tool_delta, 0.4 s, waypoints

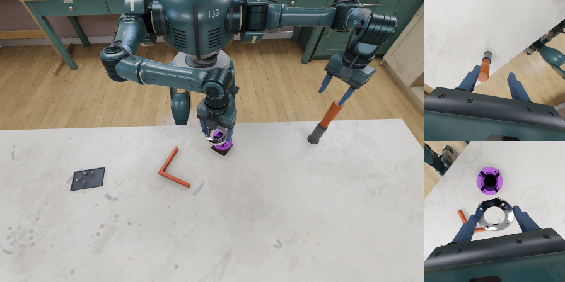R 10 553 405, 1 100 0, 91 0 -42, 79. L 383 467 491, -1 100 0, -61 -1 79, 61. Base. Camera 724, -1 83 56, 100 1 0

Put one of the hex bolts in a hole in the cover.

R500499500500500500490 L470478502501499502500
